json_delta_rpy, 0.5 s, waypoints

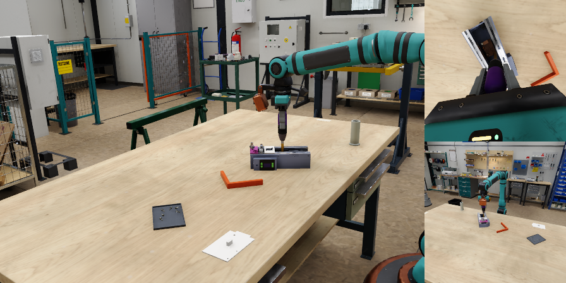R 650 -164 933, -2 0 -100, -18 98 1, 35. Base. Camera 182 1325 1361, 45 -84 -30, -89 -45 -5

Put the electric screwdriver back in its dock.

{"arm": {"position": {"x": 0.5, "y": -1.8, "z": 63.1}, "rotation": {"roll": 0.0, "pitch": 0.1, "yaw": 1.8}, "grip": 0.00}, "base": {"forward": 0.0, "left": 0.2, "turn_left": 0.0}}
